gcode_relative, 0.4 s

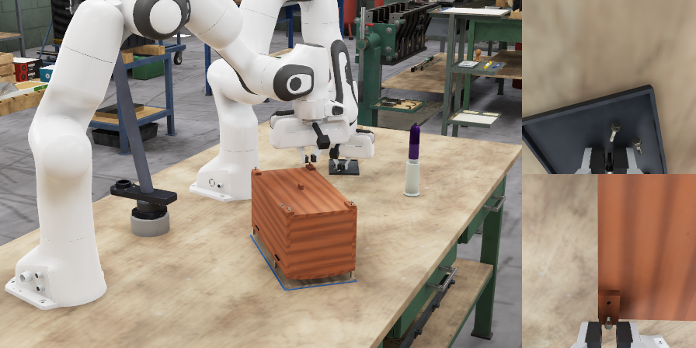R 367 186 198, 0 0 -100, -70 -71 0, 11. L 247 689 17, 0 0 -100, -99 -13 0, 6. Camera 1131 -1455 757, -46 83 -32, 88 48 -1

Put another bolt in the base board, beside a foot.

T1 G91 G1 X0.0 Y0.1 Z13.5
T2 G91 G1 X0.0 Y0.0 Z0.0 A0.0 B0.0 C0.0 S8.1
